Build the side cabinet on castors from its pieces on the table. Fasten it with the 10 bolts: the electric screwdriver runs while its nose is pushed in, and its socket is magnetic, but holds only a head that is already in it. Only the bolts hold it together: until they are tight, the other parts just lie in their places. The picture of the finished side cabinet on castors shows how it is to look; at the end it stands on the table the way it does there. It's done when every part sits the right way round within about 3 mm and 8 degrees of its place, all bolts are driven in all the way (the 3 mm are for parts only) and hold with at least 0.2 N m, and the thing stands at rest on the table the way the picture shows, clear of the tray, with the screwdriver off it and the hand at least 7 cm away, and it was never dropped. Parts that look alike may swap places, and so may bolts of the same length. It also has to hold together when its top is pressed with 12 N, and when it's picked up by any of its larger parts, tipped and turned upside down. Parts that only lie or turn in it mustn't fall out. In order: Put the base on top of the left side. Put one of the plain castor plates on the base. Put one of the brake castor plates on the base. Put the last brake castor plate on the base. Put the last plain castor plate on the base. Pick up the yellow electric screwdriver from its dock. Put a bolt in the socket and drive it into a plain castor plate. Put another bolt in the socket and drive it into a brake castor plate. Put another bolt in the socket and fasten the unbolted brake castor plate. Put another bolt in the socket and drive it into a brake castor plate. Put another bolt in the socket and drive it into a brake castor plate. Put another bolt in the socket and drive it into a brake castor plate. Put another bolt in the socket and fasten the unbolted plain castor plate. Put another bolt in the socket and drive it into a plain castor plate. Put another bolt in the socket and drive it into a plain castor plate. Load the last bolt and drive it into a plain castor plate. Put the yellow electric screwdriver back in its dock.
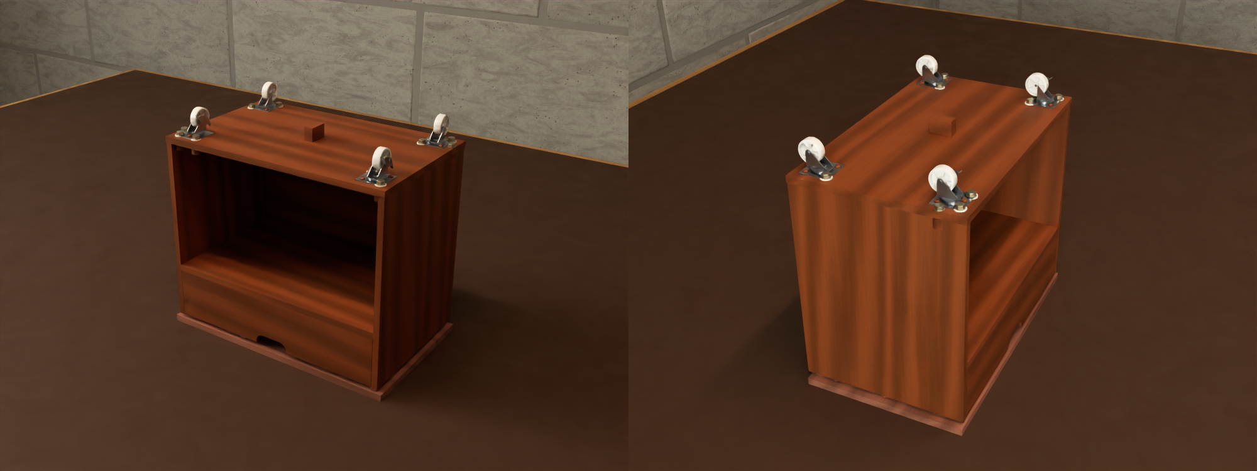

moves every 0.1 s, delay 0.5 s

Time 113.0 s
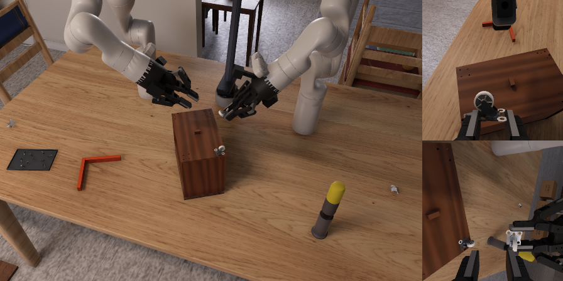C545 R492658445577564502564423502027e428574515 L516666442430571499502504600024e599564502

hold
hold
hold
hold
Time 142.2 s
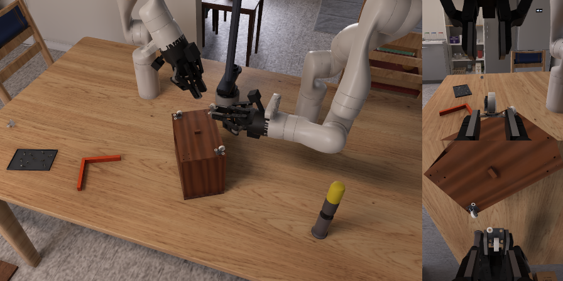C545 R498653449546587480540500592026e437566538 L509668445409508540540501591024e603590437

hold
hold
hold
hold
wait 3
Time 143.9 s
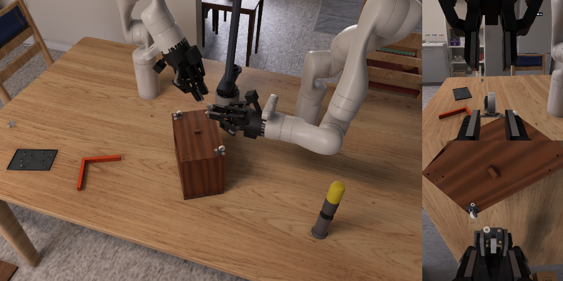C545 R499655448547586480540500592026e437566536 L508668445408506540540500592024e603591436

R501502500
hold
hold
R500500500500500499480
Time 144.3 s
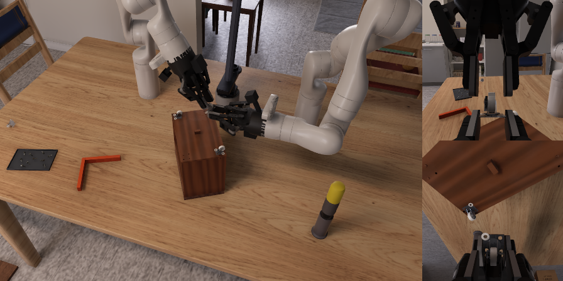C545 R503660447547586479540500592026e438567533 L508668445408506540540500592024e603591436

hold
R499500500
hold
hold
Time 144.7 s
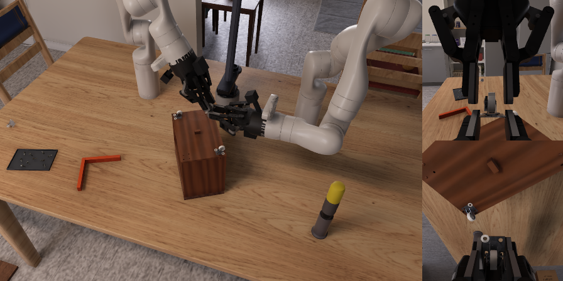C545 R504661446547586479540500592026e438567532 L508668445408506540540500592024e603591436

hold
hold
hold
hold
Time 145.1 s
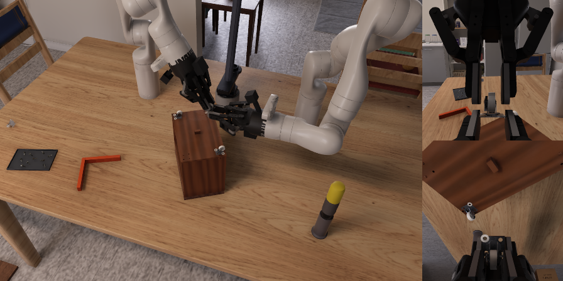C545 R504661446548585479540500592011e438567532 L508668445409506540540500592024e603591436

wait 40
L500500500500500500516
hold
hold
hold
hold
L503500499
R500499500 L507499497
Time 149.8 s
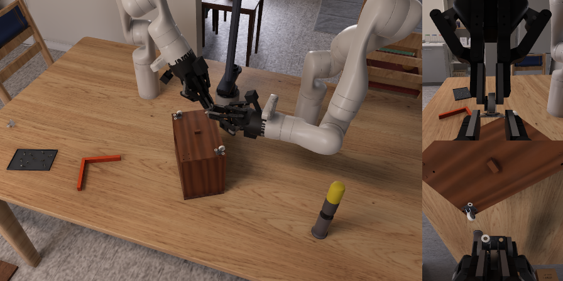C545 R504661446548585479540500592011e438567532 L508668445409507540540500592024e603590436

R498496500500500501500 L514499492
R495493501 L520499490
R491492498500496504500 L528499487
R485495492500492509500 L534500485
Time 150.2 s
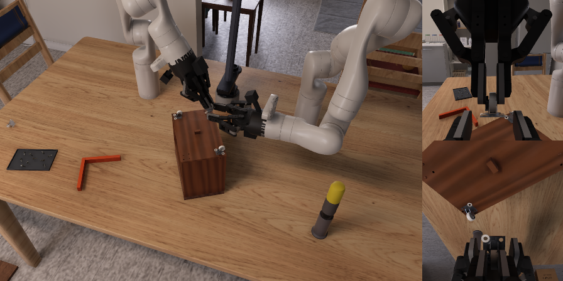C545 R504661446548585479540500592011e438567532 L508668445408507540540500592040e603590436

R482504484500487514500 L539503483
R482514477500484517500 L543507483
R483524473502482519500 L544510484
R486530471503480520500 L542511485
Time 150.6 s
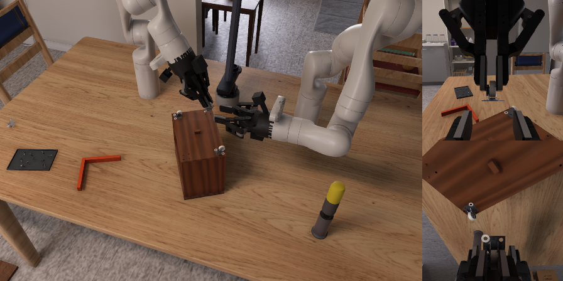C545 R503660447547586479540500592011e438567533 L514668442408507540540500592040e606590437

R489536473504480519500 L534509489
R491538475504480518500 L524507493
R494535481503484515500 L512504497
R497529488503489511500
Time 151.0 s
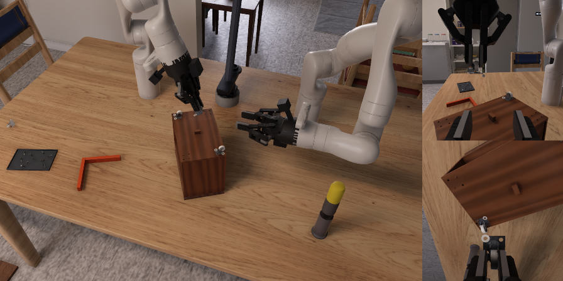C545 R496661440534593486522507597011e439570523 L530669436408507539539500592040e615592436

R499520494501494506500 L500500500
R500513498500497502500
R500505500
R500501500500500500500
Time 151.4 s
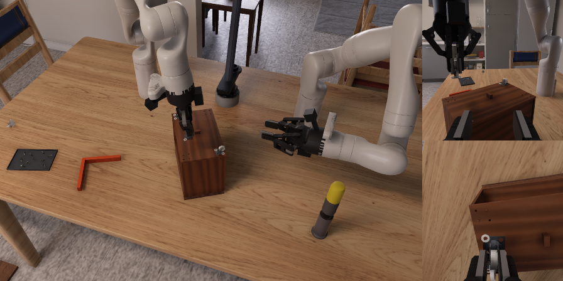C545 R490675429510599497491504600011e448582501 L545672431408507539540500592040e623596434

hold
hold
R500501500
hold
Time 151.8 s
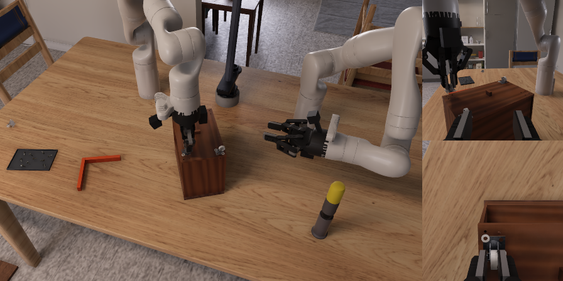C545 R490684426500600501480499598011e453588493 L546673431408507540540500592040e623597434

hold
hold
hold
hold
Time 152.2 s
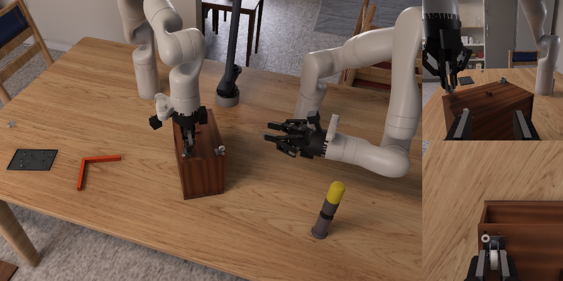C545 R490685426500600501480500598011e453588493 L546673431409506540540500592040e623597434

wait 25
R500502500
R500504500
R500506500
R501506499
R500506500
R500506500e496502497
R500504500
R500502500
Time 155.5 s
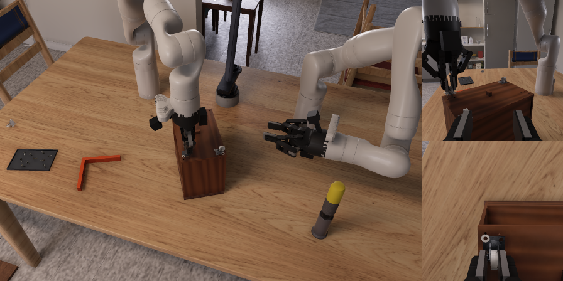C545 R490686426500600501480499598011e453588493 L546673431408506540540500592040e623597434

hold
hold
hold
hold
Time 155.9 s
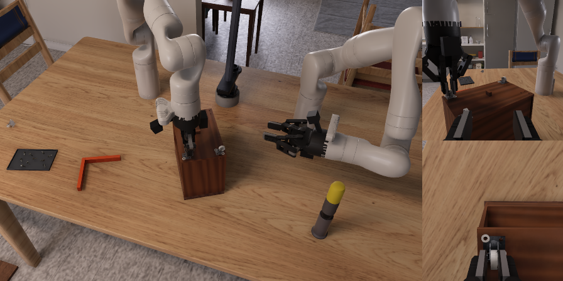C545 R490688425500600500480500598011e453589492 L546673431408506540540500592040e623597434

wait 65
R500501500500500500514
R500501500500500500511
hold
hold
R500499500
R500495500
R499491500
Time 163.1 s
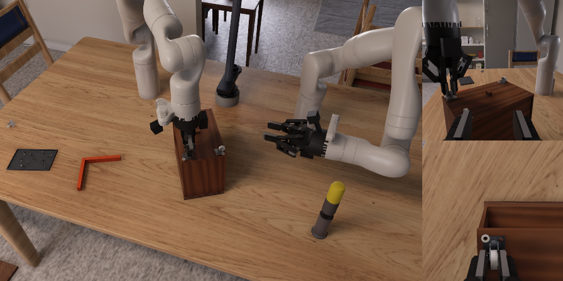C545 R490688426500600501480499598011e452589492 L546673431408506540540500592040e623597434

R497484501
R493480503
R482480508500501499500
R471486514500501498500
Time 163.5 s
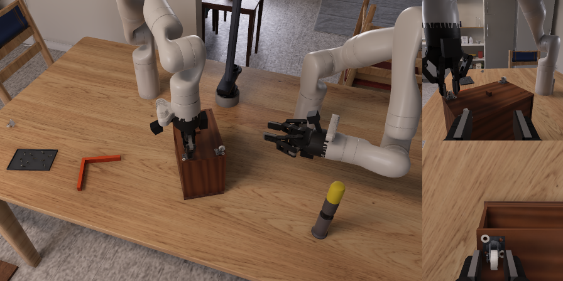C545 R490689426500600501480499598022e452589492 L546673431408506540540500592040e623597434

R461494518500501498500
R459498520499501498500
R456502521499502498500
R455505522500502497500
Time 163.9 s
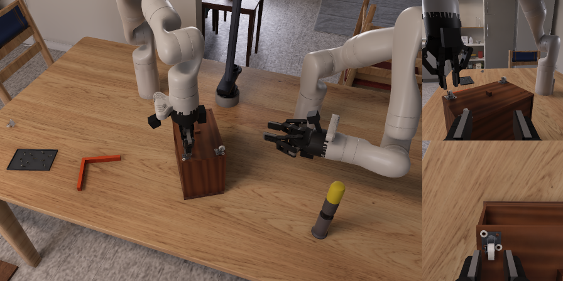C545 R488682426500600500480500598022e451587494 L546673431409506540540500592040e623597434

R455507523500502497500
R456506522500502498519
R457506521500501498500
R456507521500501498500
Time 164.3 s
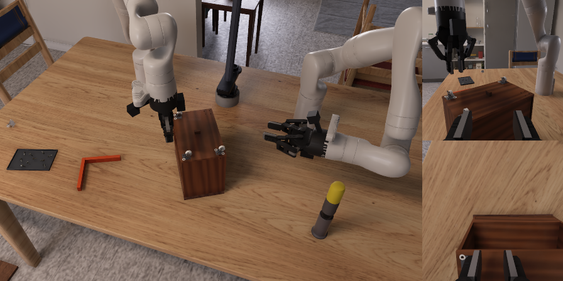C545 R473679433503600500481501598022e442579504 L546673431408506540540500592040e623597434

R456507521500502498500e482494520
R456507521500502498500
R455508521500501498500
R455509522500501498500
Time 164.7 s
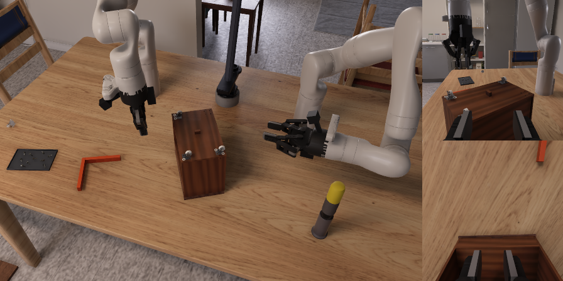C545 R454681442507600499484502599022e433574515 L546673431408506540540500592040e623597434

R457509523500502498500
R458509522500502498500
R457510521499502498500
R456510521500501498500
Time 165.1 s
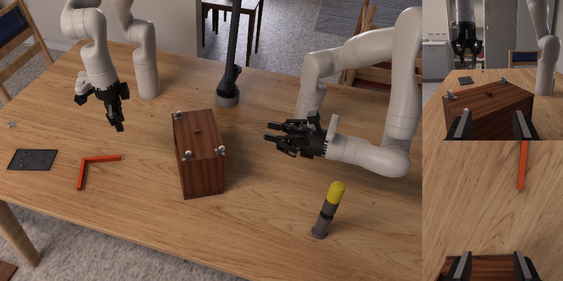C545 R435685451510600498486503599041e425571524 L546673431408506540540500592040e623597434

R457510520500501498500
R457511519500502498500
R456512521500502498500
R455512522500502498500e473507505
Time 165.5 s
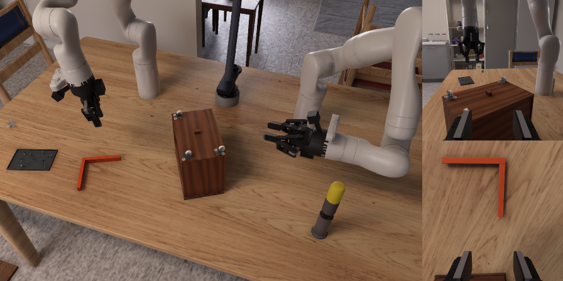C545 R418688459513599498488503599041e420570529 L546673431408506540540500592040e623597434

R456512521499502498500
R458513519499501498500
R459512520500501498500
R459512521500502498500
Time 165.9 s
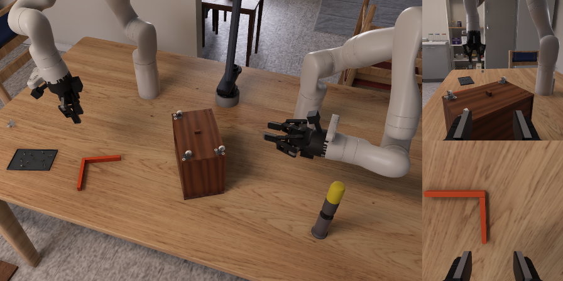C545 R399692468516599497490504599041e412571531 L546673431408506540540500592040e623597434

R457512521500502498500
R457513520500501498500
R457513520500501498500
R458513519500502498500
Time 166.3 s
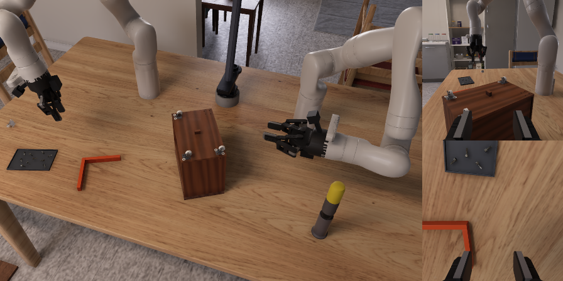C545 R378698477519598496493506600041e401575533 L546673431408506540540500592040e623597434

R458513520500502498500
R457513520500502498500
R456514521500502498500
R457516522500501498500e466529510
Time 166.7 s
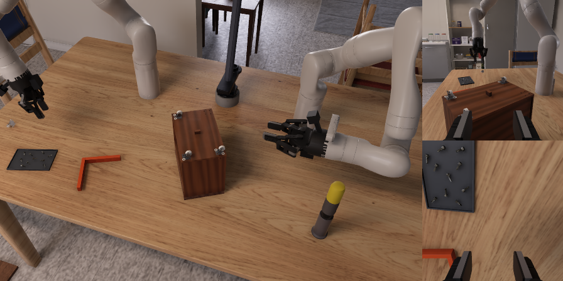C545 R359704486523597496495506600041e389581534 L546673431408506540540500592040e623597434

R457518523500501498500
R459519522500502498500
R463520519500502498500
R468521516500501498500
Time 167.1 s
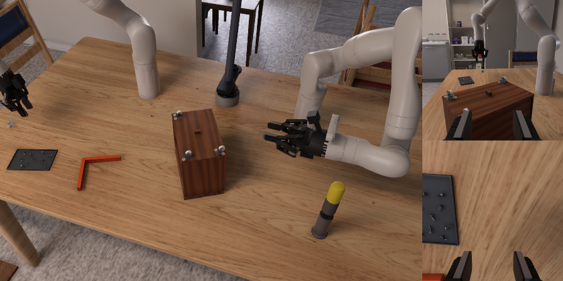C545 R340709495526597495498506600041e375590535 L546673431408506540540500592040e623597434

R478518510
R488512506
R495505502499501500500
hold
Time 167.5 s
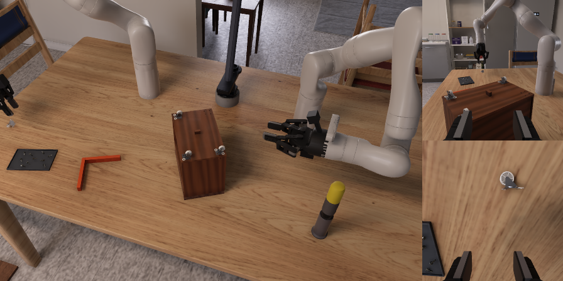C545 R322716504529596494500506600041e361603539 L546673431408506540540500592040e623597434

R500500500500500500500
hold
R500499499
hold
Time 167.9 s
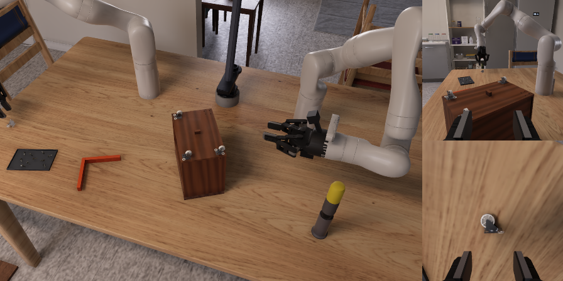C545 R312723509531595494501506600041e353614540 L546673431408506540540500592040e623597434

hold
R500500500
hold
hold
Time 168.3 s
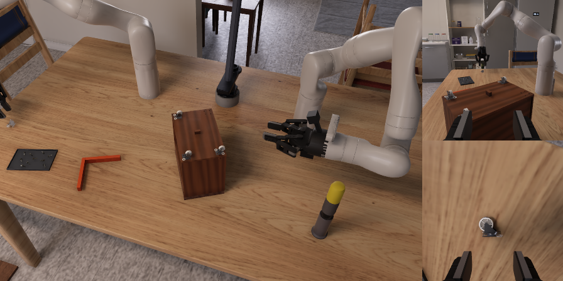C545 R311724509531595494502506600041e352615540 L546673431408506540540500592040e623597434

R500501500
R501504500
R503509500500499501500
R505515499
R506517498499499501500
R506517499
R505514500
R503510499500500501500
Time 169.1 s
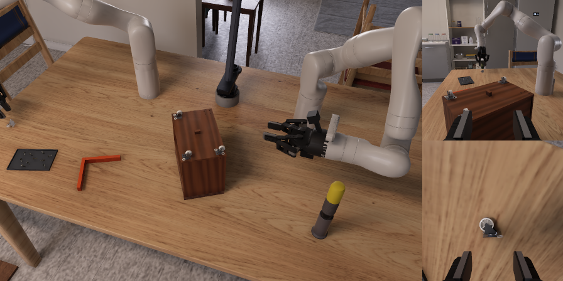C545 R311724509531595493502506600041e352615540 L546673431408506540540500592040e623597434

R502507499
R501504499
hold
hold
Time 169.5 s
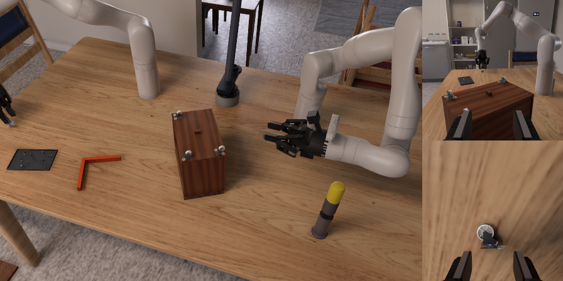C545 R314732509530595493500507600041e352615540 L546673431408506540540500592040e623597434

R500500500500500500477
hold
hold
hold
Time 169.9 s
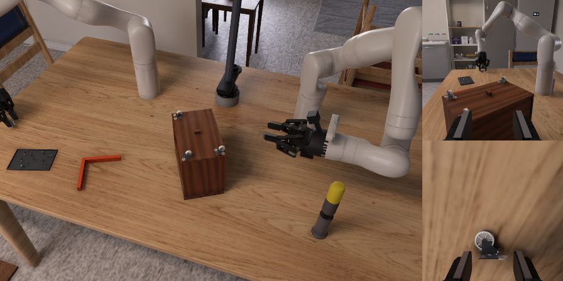C545 R315735508530595493500507600041e352616539 L546673431409506540540500592040e623597434

hold
hold
hold
R500500500500500500490
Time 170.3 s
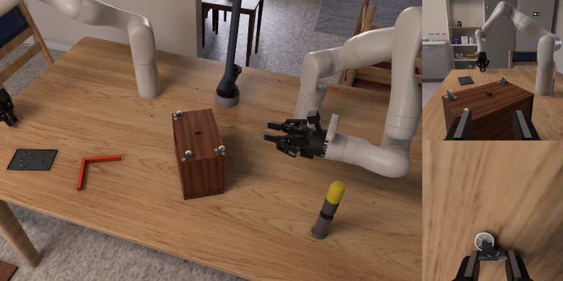C545 R315735508530595493500507600024e352616539 L546673431408506540540500592040e623597434

hold
hold
hold
hold
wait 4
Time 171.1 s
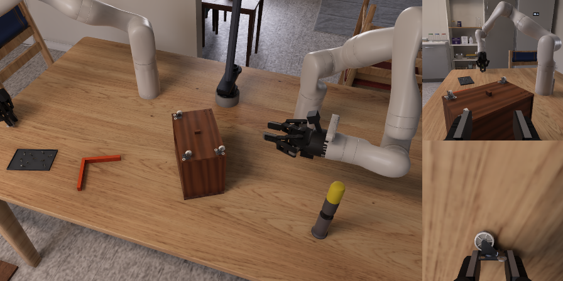C545 R315735508530595493500507600024e352616539 L546673431408506540540500592040e623597434

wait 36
R501499501 L498499500498501500500
R500496501 L494497501494502500500
R501489500499499500500 L487494504487503501500
R504480498498497500500 L480491507479505502500
R512474495496493500500 L473489509473507502486
R522471492494488499500 L470488509471509503500
R531470489492485498500 L469487508471510503500
R536470487491484499500 L469488508471511503500
R539472487491483499500 L470488509471512503500
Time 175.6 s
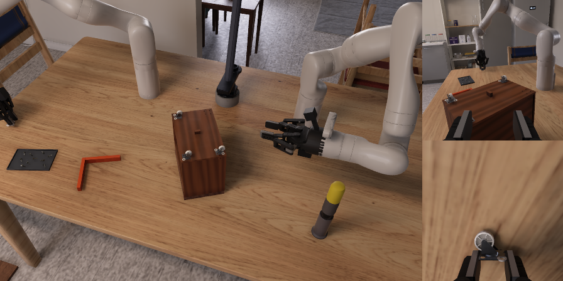C545 R315733508530595493500508600024e352615540 L544672431410510541542509590040e621595436

R541473487491483499500 L471489508472513504500
R542475486490483499500e520477515 L470488508472514504500
R542476486490484500500 L470489509473515504500
R542478487490484500500 L469489510474517504500
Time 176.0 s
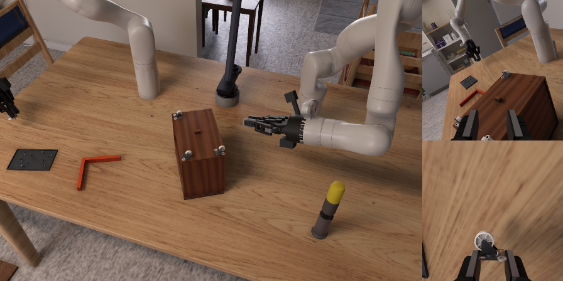C545 R324721505532594490484516597024e359605543 L531667435415525546552546572025e613585445

R544478486489484500500 L470491510475518504500
R544480486489484500500 L470492510476518504500
R544481486489484501500 L472494511477518504500
R543482486489484501500 L476496510481517504500
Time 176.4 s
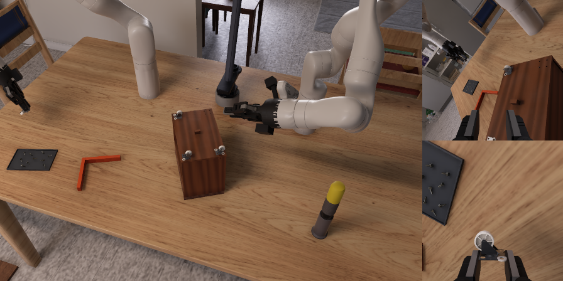C545 R342709500536592485460529587024e368593548 L518662438422541548560572535026e604577454

R544482485489484501500 L483498508487512503500
R545481484489484501500e518489510 L490500504492507501500
R545481486489484501500
R545482486488485501500
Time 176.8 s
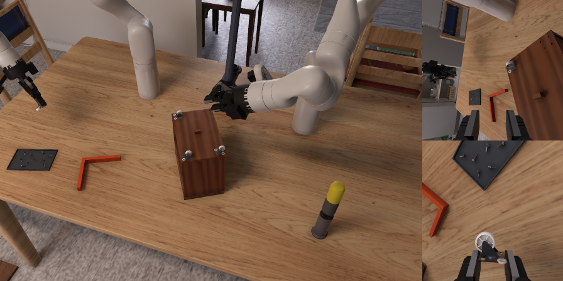C545 R361700494539590480441541569024e378584553 L505658443433555549558580489026e597574460

R546484485488485502500
R546485485488485502500
R546484484487485502500
R546485484487486502500
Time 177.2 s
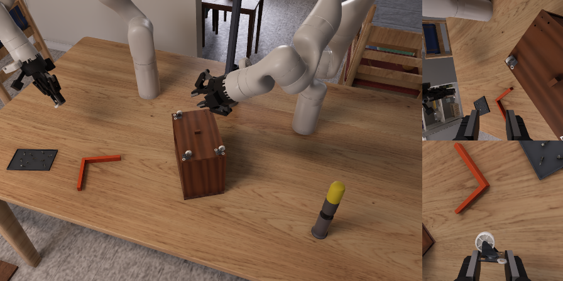C545 R380692488543587476425549545024e387578557 L497657446440564549550577461026e592574461

R546486485487486503500
R546487485487486503500e516494506
R545487485487486503500
R545488484487486503500
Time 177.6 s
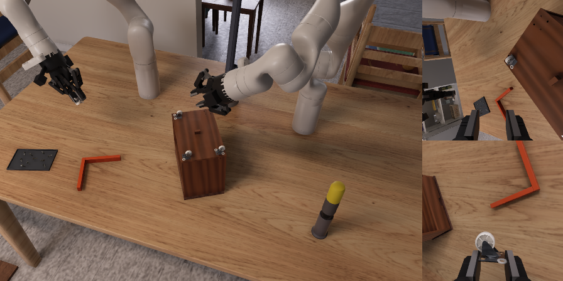C545 R400685481546584472416552517024e397573560 L496657446441564549550577460026e592574461

R546489484487486504500
R546490486487486504500
R546490487486487504500
R546491485486487504500
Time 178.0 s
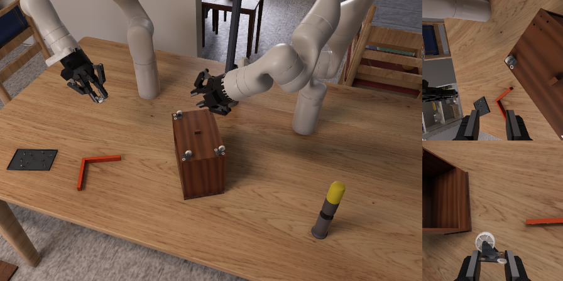C545 R420679475549580466413549489024e405570562 L497657446440564549550577460026e592574461

R546492483486487504500e493502496
R546492482486487504500
R546492482485487505500
R546492482486488505500
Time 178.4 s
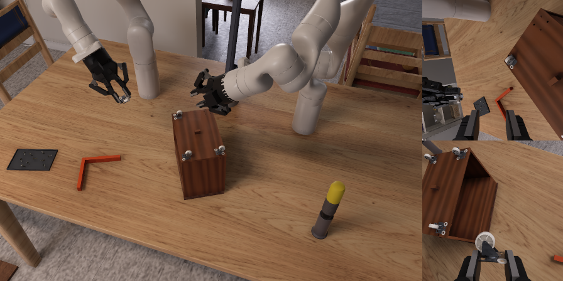C545 R441674469552577463416539462024e411568562 L497657446440564549550577460026e592574461

R545493484486489505500
R538494487488491504500
R527497491491494503500
R515498494495496501500
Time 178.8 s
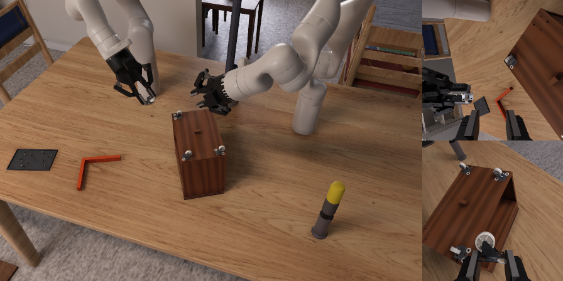C545 R461671462555572458424523439024e410568560 L497657446440564549550577460026e592574461

R506499497
R501499497499500500500
hold
R500500500
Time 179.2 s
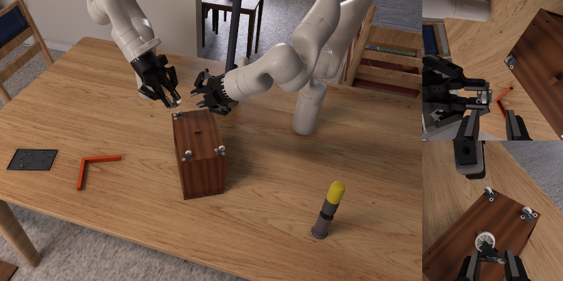C545 R480668456557568455435505424024e408569552 L497657446440564548550577460026e592574461

hold
hold
hold
hold
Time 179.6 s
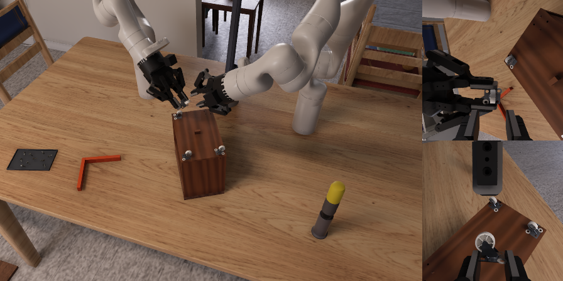C545 R484668455558567453437500422024e406570549 L497657446440564548550577460026e592574461

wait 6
L499501501
L497504503500502501500
L495507505501503501500
L491510507502505501500
L489511509502505501500
L490511509502504501500e495508486
